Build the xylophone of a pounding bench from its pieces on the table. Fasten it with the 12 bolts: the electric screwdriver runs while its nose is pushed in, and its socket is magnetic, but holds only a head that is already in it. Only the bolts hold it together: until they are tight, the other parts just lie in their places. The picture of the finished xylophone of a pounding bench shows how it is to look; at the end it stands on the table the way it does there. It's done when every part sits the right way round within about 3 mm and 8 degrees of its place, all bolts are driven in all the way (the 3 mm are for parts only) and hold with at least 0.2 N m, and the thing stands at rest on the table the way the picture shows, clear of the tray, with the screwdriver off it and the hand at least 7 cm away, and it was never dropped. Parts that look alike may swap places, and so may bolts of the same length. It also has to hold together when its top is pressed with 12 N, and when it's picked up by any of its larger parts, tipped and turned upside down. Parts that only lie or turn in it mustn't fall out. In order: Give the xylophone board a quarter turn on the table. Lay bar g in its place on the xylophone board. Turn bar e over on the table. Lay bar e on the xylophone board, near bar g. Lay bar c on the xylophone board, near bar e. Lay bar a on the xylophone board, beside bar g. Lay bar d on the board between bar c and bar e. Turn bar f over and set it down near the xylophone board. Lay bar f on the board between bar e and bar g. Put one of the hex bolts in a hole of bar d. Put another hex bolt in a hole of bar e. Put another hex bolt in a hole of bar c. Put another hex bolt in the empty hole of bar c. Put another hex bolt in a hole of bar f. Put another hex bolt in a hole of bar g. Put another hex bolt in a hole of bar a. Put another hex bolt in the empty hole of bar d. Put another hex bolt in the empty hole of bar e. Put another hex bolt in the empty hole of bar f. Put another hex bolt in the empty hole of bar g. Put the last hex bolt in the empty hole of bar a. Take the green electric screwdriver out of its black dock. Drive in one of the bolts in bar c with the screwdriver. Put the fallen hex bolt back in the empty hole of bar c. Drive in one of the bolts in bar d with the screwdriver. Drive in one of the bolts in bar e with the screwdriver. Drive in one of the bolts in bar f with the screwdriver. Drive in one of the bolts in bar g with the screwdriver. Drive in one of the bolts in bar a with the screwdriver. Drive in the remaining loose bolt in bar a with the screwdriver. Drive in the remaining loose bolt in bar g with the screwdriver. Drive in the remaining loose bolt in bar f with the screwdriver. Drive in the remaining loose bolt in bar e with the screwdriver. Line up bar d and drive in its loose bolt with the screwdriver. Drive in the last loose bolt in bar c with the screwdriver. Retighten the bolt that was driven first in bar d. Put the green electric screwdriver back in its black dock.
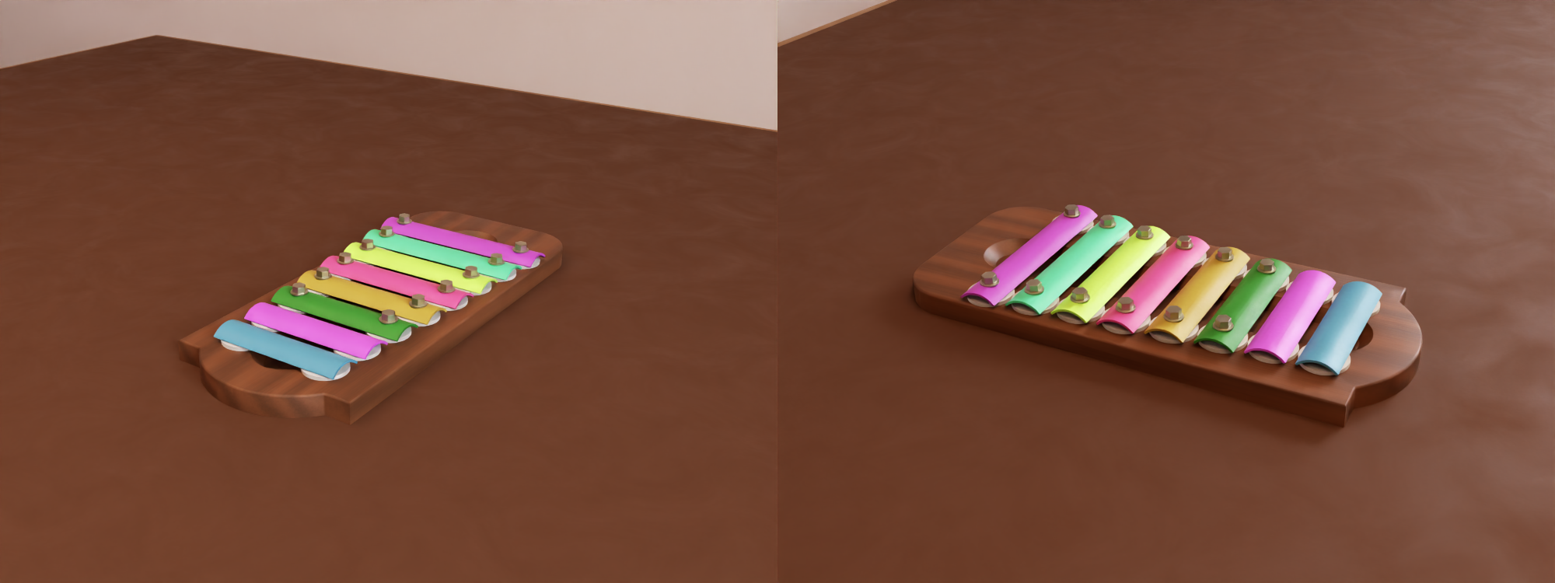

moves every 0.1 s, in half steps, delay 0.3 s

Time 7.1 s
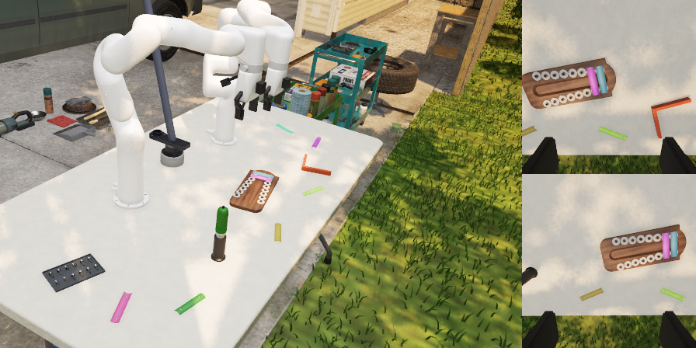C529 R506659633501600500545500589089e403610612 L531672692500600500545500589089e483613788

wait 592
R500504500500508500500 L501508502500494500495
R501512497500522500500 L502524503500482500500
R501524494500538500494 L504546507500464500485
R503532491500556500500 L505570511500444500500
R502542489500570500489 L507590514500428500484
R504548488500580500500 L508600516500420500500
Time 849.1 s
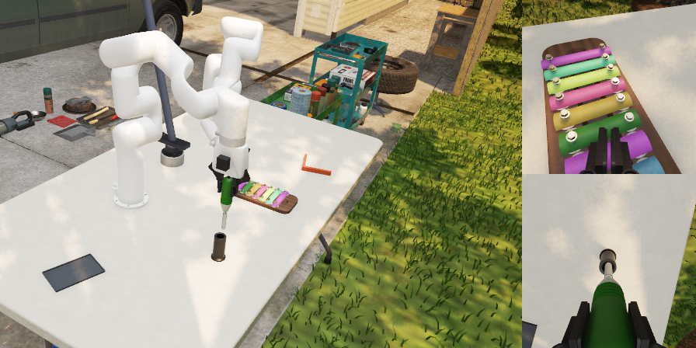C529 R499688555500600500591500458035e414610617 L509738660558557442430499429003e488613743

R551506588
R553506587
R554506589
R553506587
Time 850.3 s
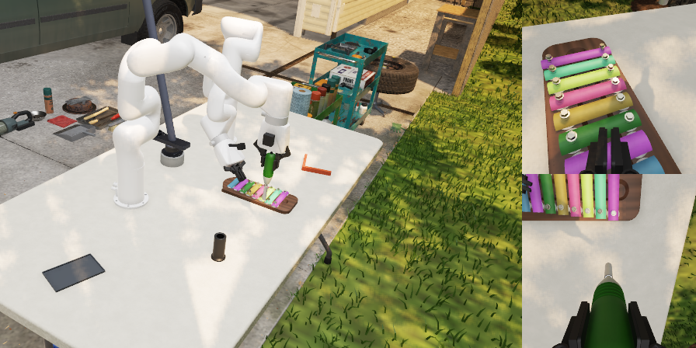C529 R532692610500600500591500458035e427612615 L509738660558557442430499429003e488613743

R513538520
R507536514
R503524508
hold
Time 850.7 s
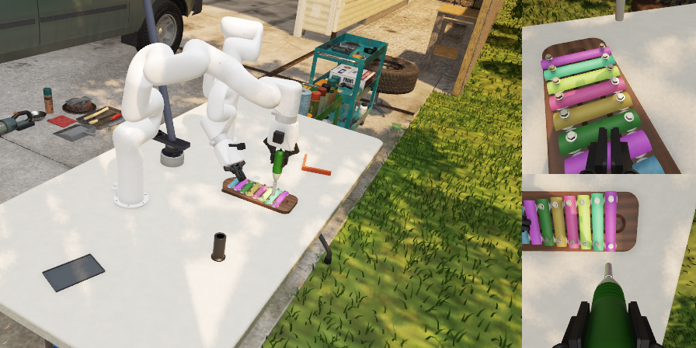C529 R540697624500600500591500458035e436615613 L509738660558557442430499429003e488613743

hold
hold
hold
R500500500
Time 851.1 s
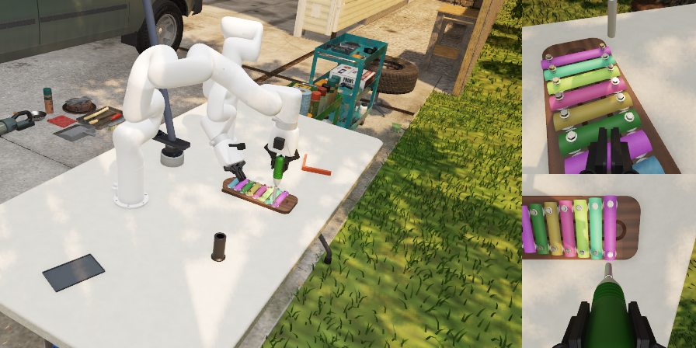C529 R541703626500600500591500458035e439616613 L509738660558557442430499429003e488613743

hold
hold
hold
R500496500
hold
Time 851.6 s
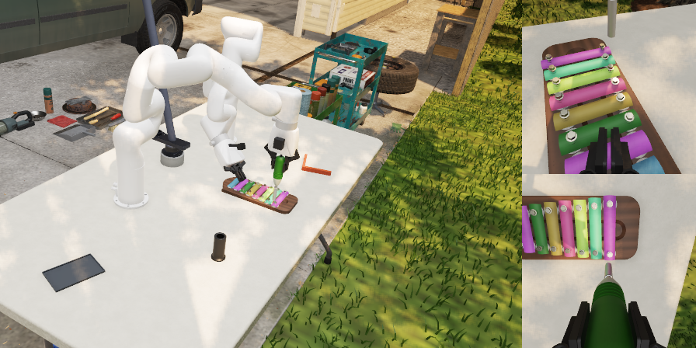C529 R541703626500600500591500458035e439616613 L509738660558557442430499429003e488613743

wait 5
L500502500
L500506500
L499510498
L499510498
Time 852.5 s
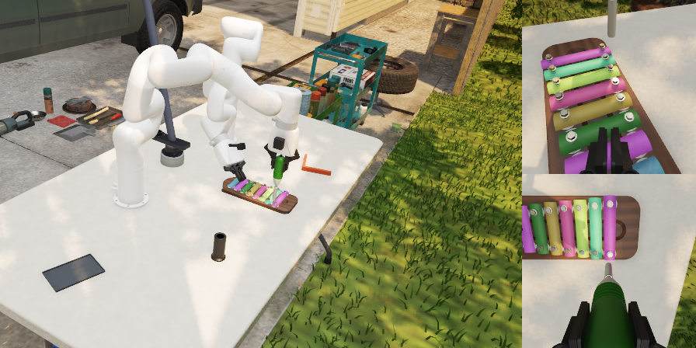C529 R541703626500600500591500458035e439616613 L509738660558557442430499429003e488613743

L498510501
L498508501e494502492
L500508500502500499500
L500508500
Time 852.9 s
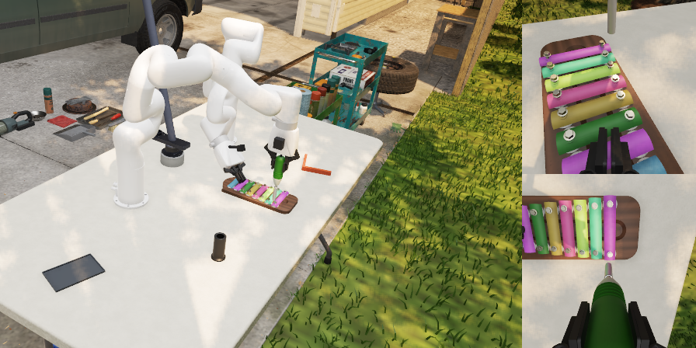C529 R541703626500600500591500458035e439616613 L509740660558557442430499429003e488614741

L501510502
L499508503
hold
hold
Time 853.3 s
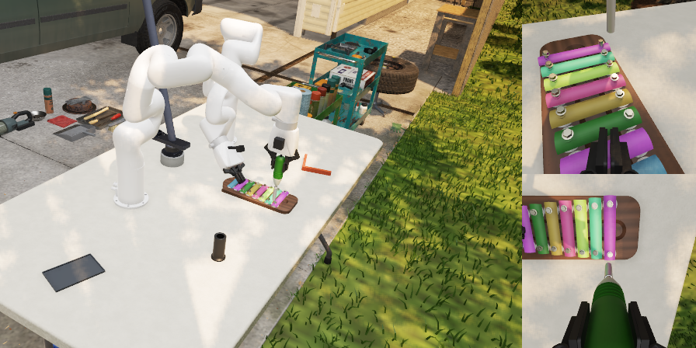C529 R541703626500600500591500458035e439616613 L509741660558557442430500429002e487614740

hold
L501508504
hold
hold
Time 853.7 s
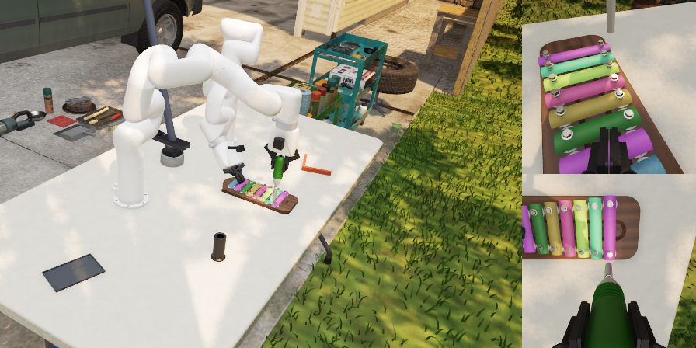C529 R541703626500600500591500458035e439616613 L509741660558557442430500429001e487614740

hold
hold
hold
hold
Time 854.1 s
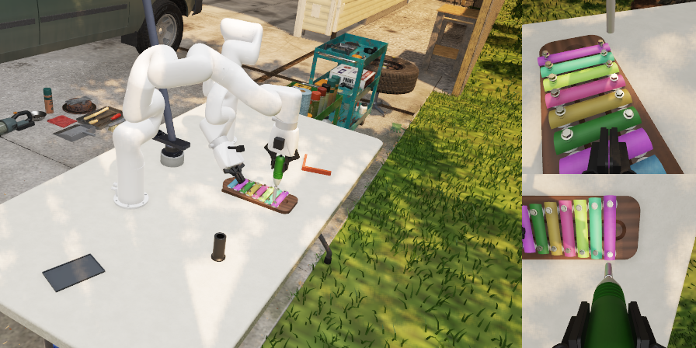C529 R541703626500600500591500458035e439616613 L509741659558557442430500429001e487614740

hold
hold
hold
hold
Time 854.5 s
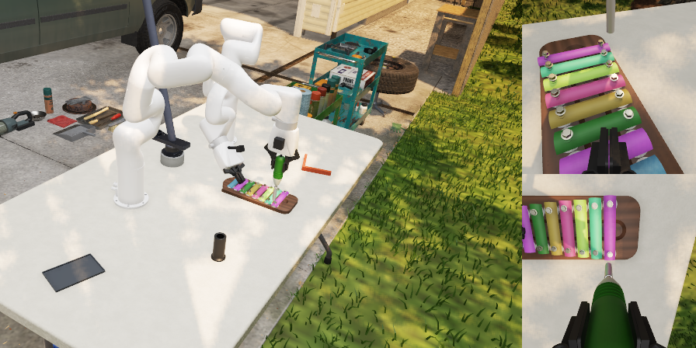C529 R541703626500600500591500458035e439616613 L509741659558557442430500429001e487614740

hold
hold
hold
hold
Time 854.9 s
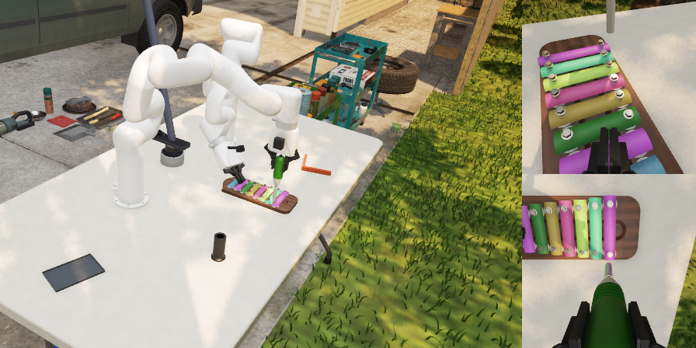C529 R541703626500600500591500458035e439616613 L509741659558557442430500429001e487614740

hold
hold
hold
hold
hold
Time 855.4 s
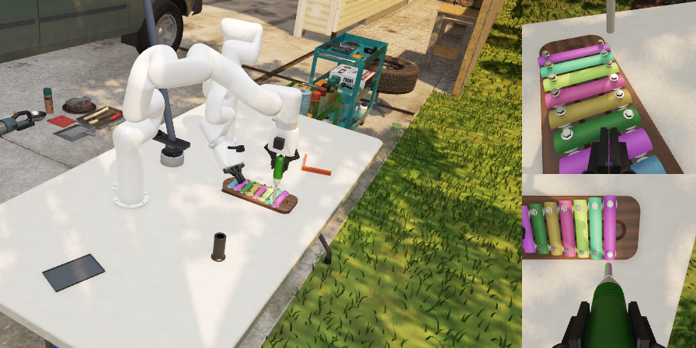C529 R541703626500600500591500458035e439616613 L509741659558557442430500429001e487614740

hold
R503504505503500498500
R508512512507500496500
R505514511507500496500
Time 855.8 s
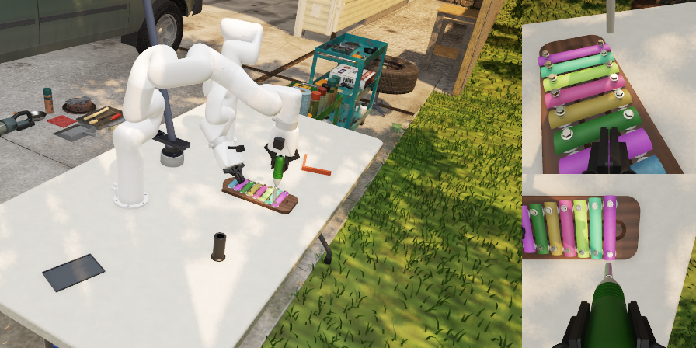C529 R541703626500600500591500458035e439616613 L509741659558557442430500429001e487614740

R502510506
R503504501501500497500 L501506504
R500504500
R500504500
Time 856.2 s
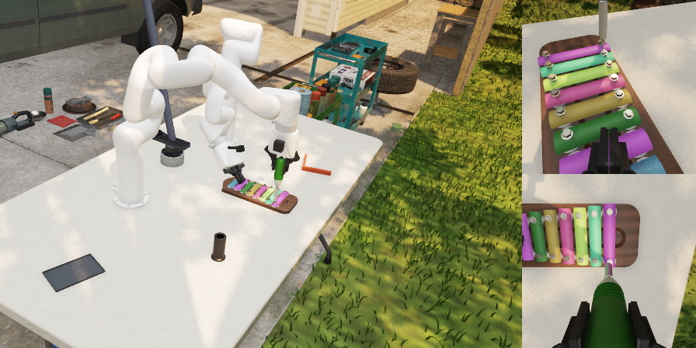C529 R542705628503600504591499458035e439616612 L509741659558557442430500429001e487614740

R500502500
hold
R501500502
R502500503498500501500
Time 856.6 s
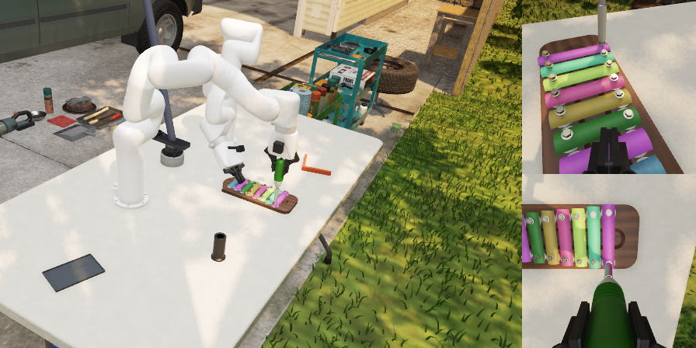C529 R543706628504600504591499458035e439616612 L509741659558557442430500429000e487614740

hold
R502498503498500501500
hold
R502500503498500501500
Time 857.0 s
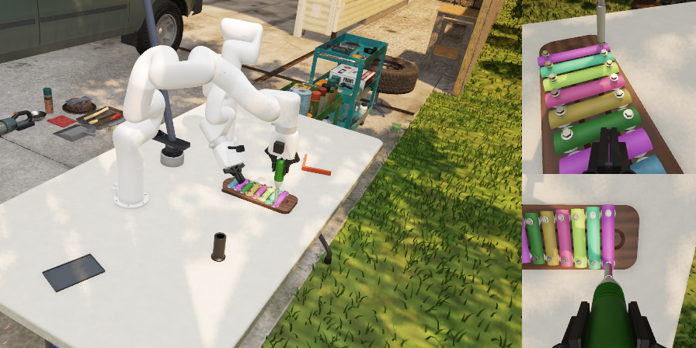C529 R543707629503600503591499458035e439616612 L509741659558557442430500429000e487614740

R502500503
R502500503498500501500
R502498503497500502500
hold
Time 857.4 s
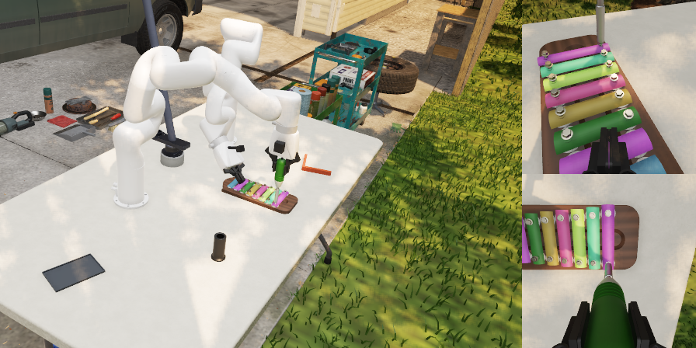C529 R543707629502600503591499458035e440617612 L509741659558557442430500429000e487614740

R501498502
R501498502498502501500
R502498503
R502500503498500501500
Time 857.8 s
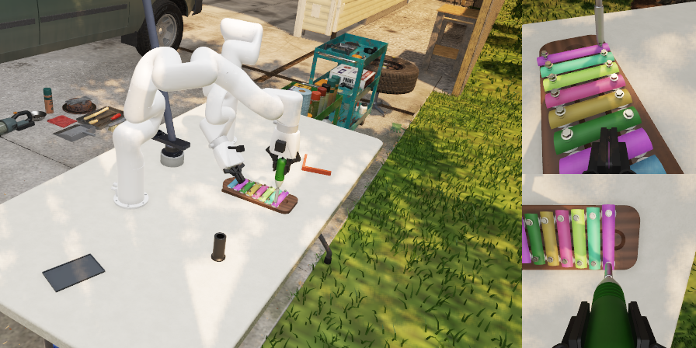C529 R544707630501600501591499459035e442617612 L509741659558557442430500429000e487614740

R502500503
R502498503498500501500
R502498503
R502498503497500499500
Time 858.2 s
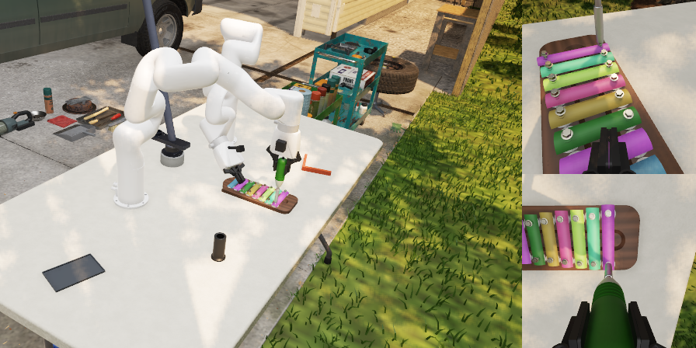C529 R544707631500600500591500458035e442617612 L509741659558557442430500429000e487614740

R504498502498500501500
R502498503498500501500
R501498502498500501500
R501498504
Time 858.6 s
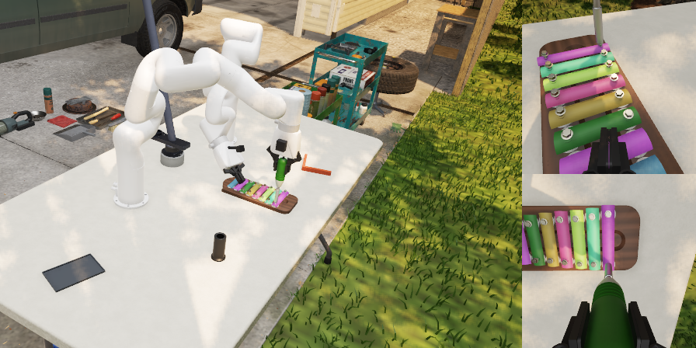C529 R544707631500600499591500458035e443618613 L509741659558557442430500429000e487614740

R503498505498498501500
R503498505498500501500
hold
R502498503500500500500
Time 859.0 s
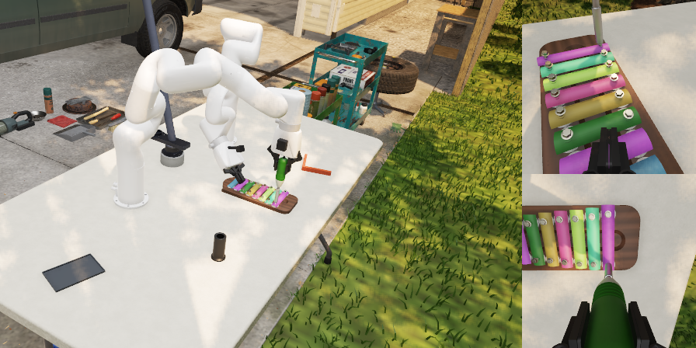C529 R545707632499600497591500458035e444618613 L509741659558557442430500429000e487614740

hold
R502498503500500500500
R502498503500500500500
R503498505498500501500
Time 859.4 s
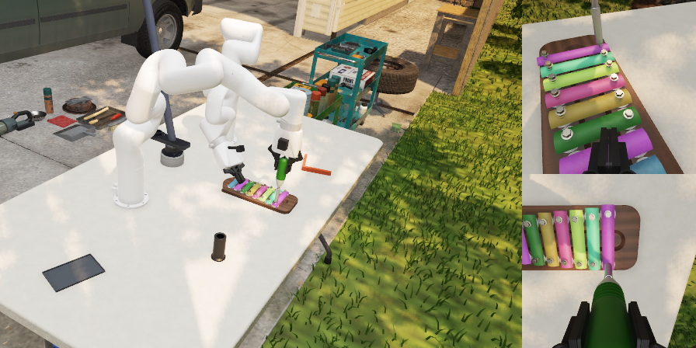C529 R545707632498600496591500458035e445619613 L509741659558557442430500429000e487614740

R503498505
R504500507497500502500
R511504505493500500500 L502510503
R504512509489500502500 L501506504
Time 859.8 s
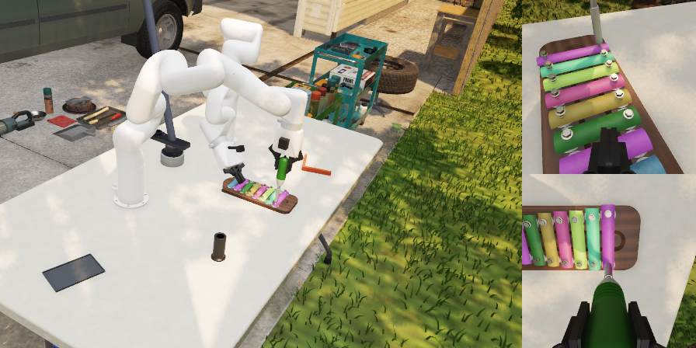C529 R546707633497600495591500458035e446620613 L509741659558557442430500429000e487614740

R504514507489500505500
R505514504490500507500 L502510503
R504516507490500507500 L499506503
hold
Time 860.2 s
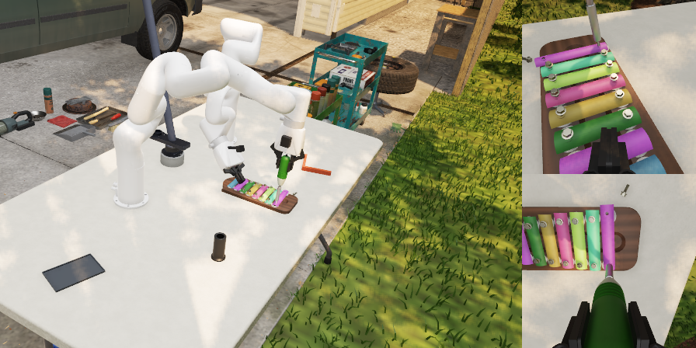C529 R547707635494599490591501458035e450621614 L509741660558557442430500429000e487614740

R499514498
hold
hold
hold
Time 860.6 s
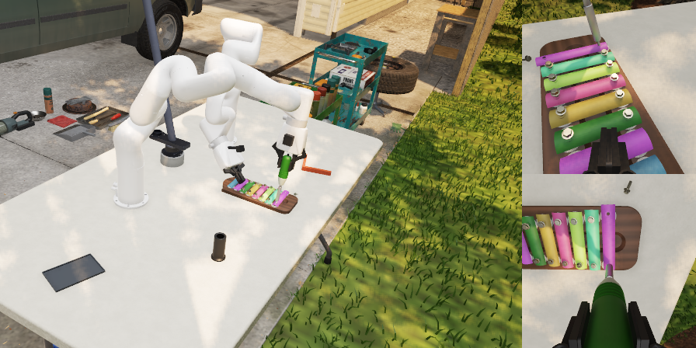C529 R548707637491599485591502458035e454624616 L509741660558557442430500429000e487614740

hold
hold
hold
hold
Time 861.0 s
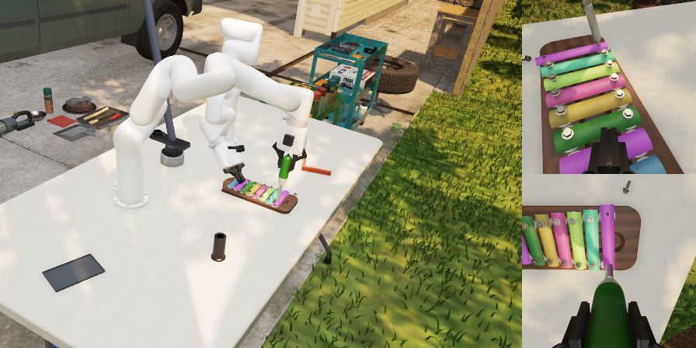C529 R548707637491599485591502458035e454624616 L509741660558557442430500429000e487614740

hold
hold
hold
hold
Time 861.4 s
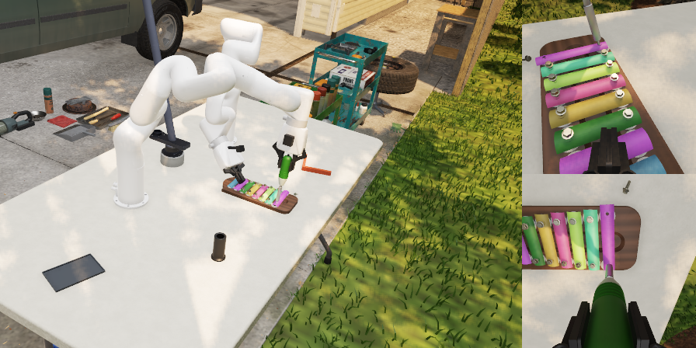C529 R548707637491599485591502458035e454624616 L509741660558557442430500429000e487614740

hold
hold
hold
hold
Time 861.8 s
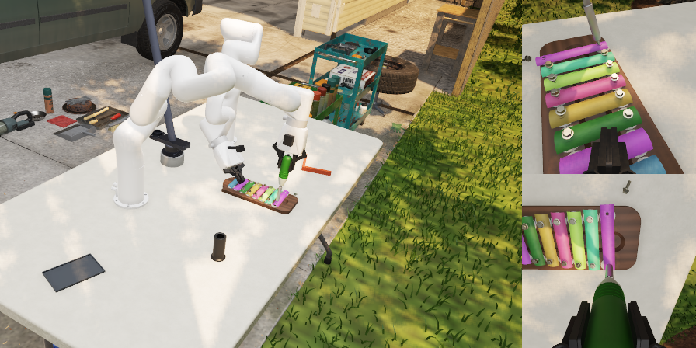C529 R548707637491599485591502458035e454624616 L509741660558557442430500429000e487614740

hold
hold
hold
hold
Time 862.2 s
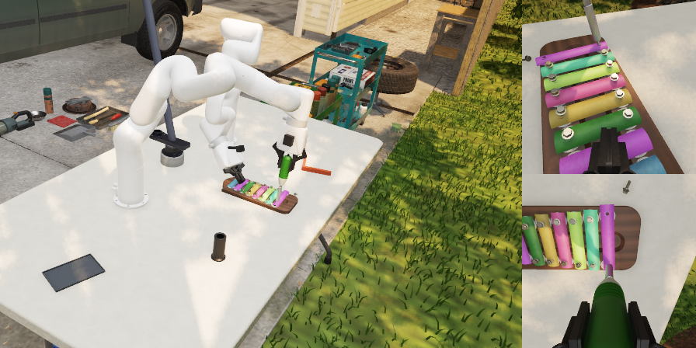C529 R548707637491599485591502458035e454624616 L509741660558557442430500429000e487614740

hold
hold
hold
hold
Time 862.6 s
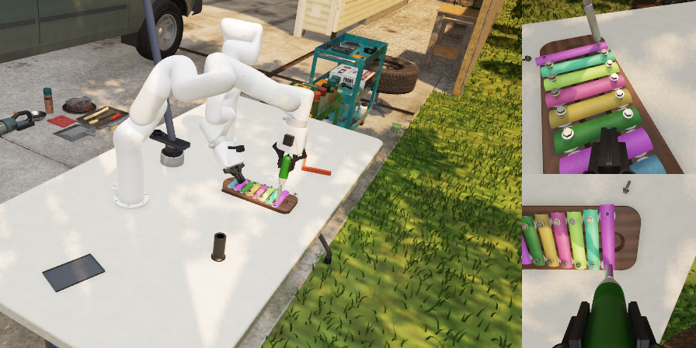C529 R548707637491599485591502458035e454624616 L509741660558557442430500429000e487614740

hold
hold
hold
hold
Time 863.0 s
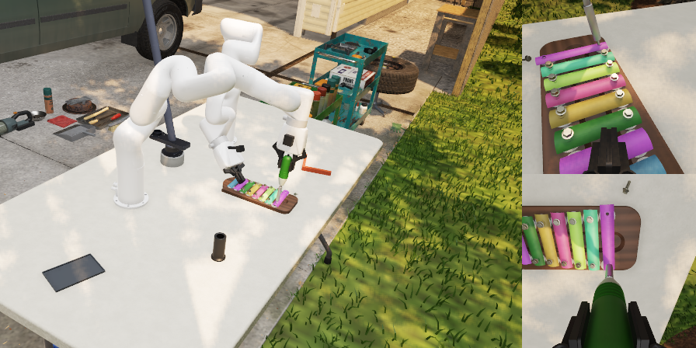C529 R548707637491599485591502458035e454624616 L509741660558557442430500429000e487614740

L501510504
hold
hold
hold
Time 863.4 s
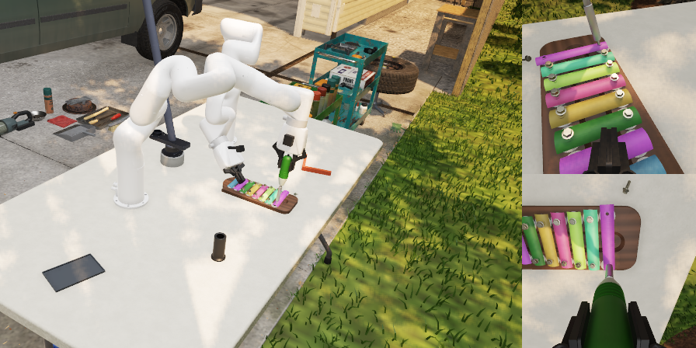C529 R548707637491599485591502458035e454624616 L509741660558557442430500429000e487614740

hold
hold
hold
hold
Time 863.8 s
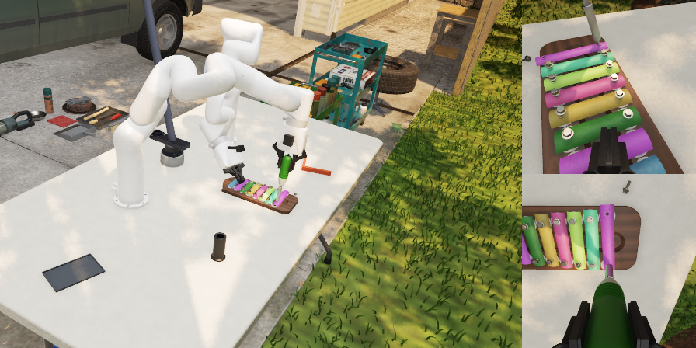C529 R548707637491599485591502458035e454624616 L509741660558557442430500429000e487614740

R493508490503500498500
R489506483511500495500
R486502476516502492500
R483500475518502491500
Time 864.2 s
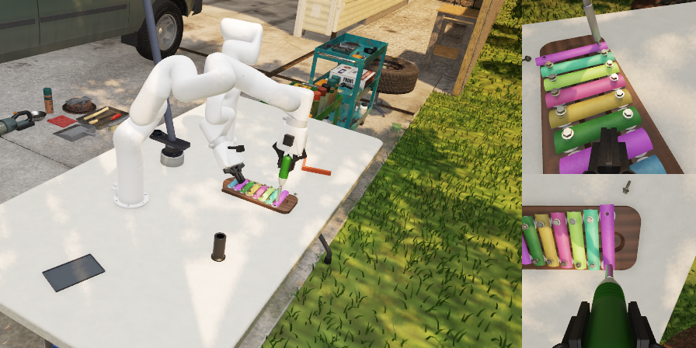C529 R548707637492599485591502458035e454624616 L509741660558557442430500429000e487614740

R487492480515500490500
R492490484512500492500
R503488483
R514490481502500499500
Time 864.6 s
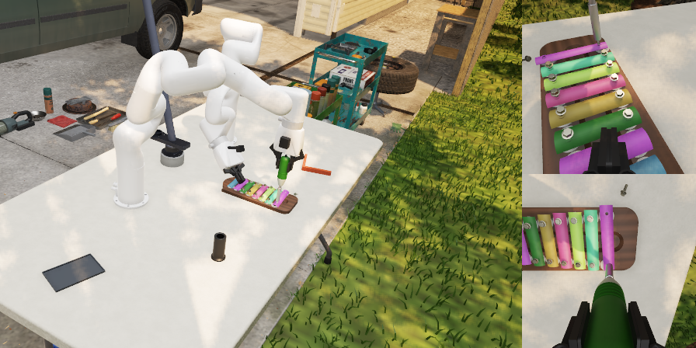C529 R546706633498600496591500458035e447620613 L509741660558557442430500429000e487614740

R512496485
L502512503
hold
hold
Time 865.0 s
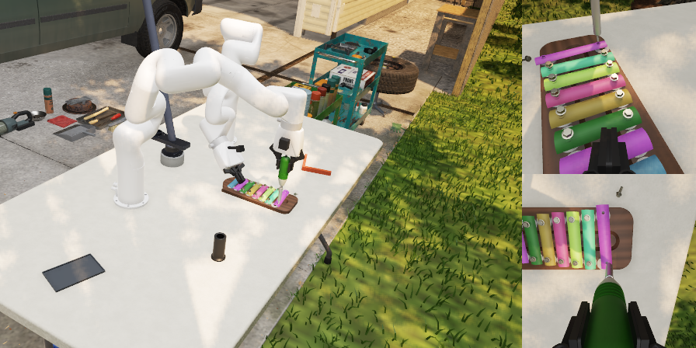C529 R547705629501600500591499458035e444618612 L509741660558557442430500429000e487614740

hold
hold
hold
hold
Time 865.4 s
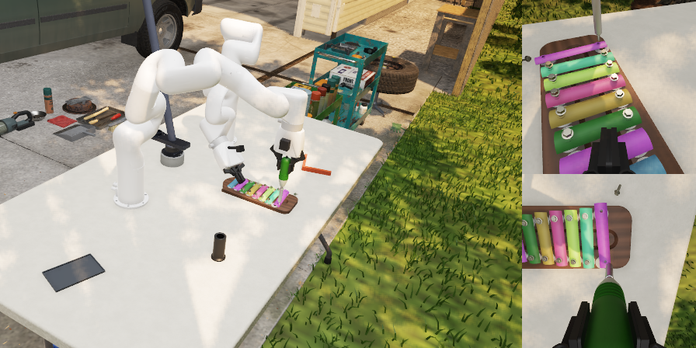C529 R547705629501600500591499458035e444619612 L509741660558557442430500429000e487614740

hold
hold
hold
hold
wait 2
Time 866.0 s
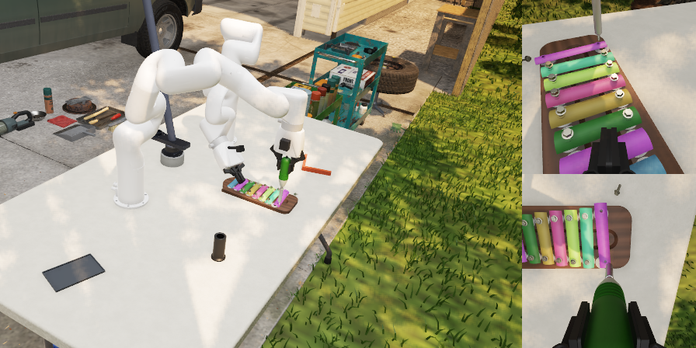C529 R547705629501600500591499458035e444619612 L509741660558557442430500429000e487614740

hold
hold
hold
hold
hold
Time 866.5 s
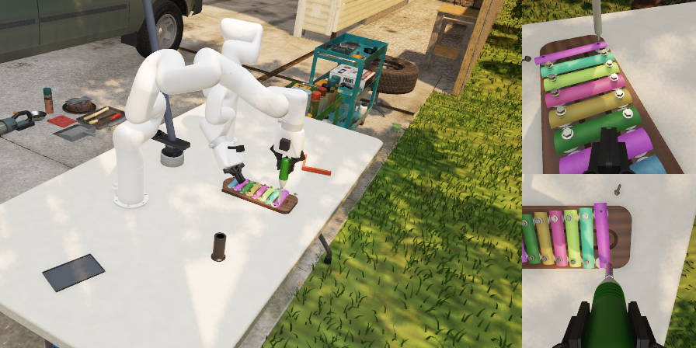C529 R547705629501600500591499458035e444619612 L509741660558557442430500429000e487614740

hold
hold
hold
hold
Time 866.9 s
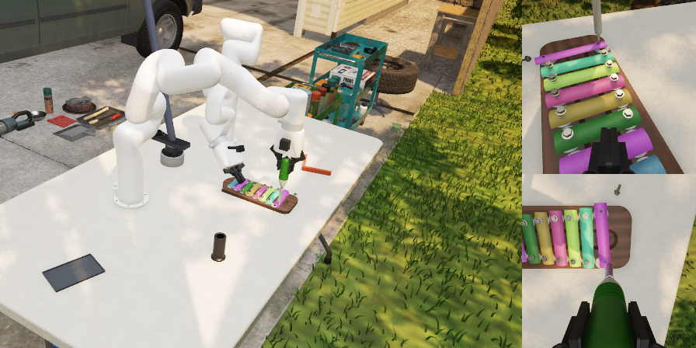C529 R547705629501600500591499458035e444619612 L509741660558557442430500429000e487614740

hold
hold
hold
hold
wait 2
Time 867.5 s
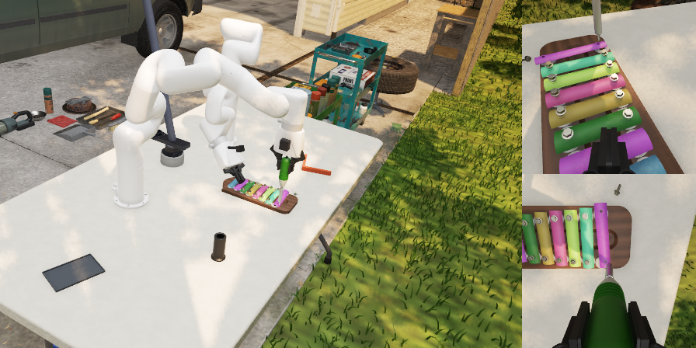C529 R547705629501600500591499458035e444619612 L509741660558557442430500429000e487614740

hold
hold
hold
hold
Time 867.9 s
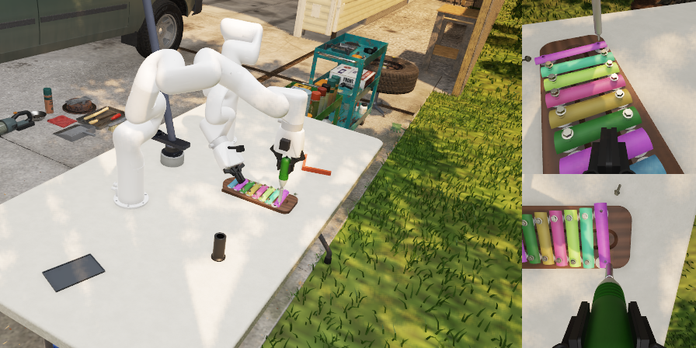C529 R547705629501600500591499458035e444619612 L509741660558557442430500429000e487614740

hold
hold
hold
hold
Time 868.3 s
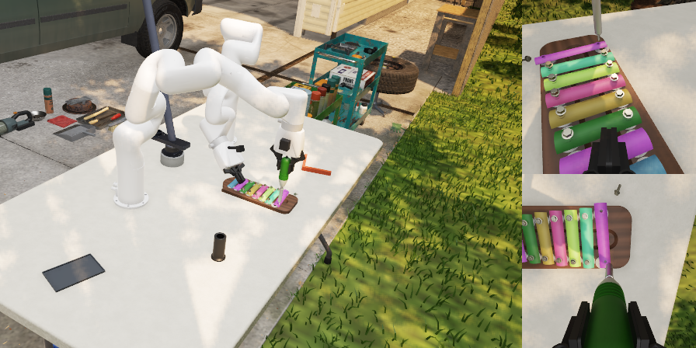C529 R547705629501600500591499458035e444619612 L509741660558557442430500429000e487614740

hold
hold
hold
hold
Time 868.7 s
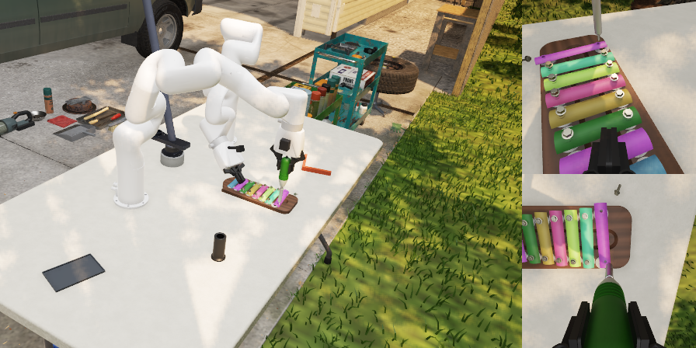C529 R547705629501600500591499458035e444619612 L509741660558557442430500429000e487614740

hold
hold
hold
hold
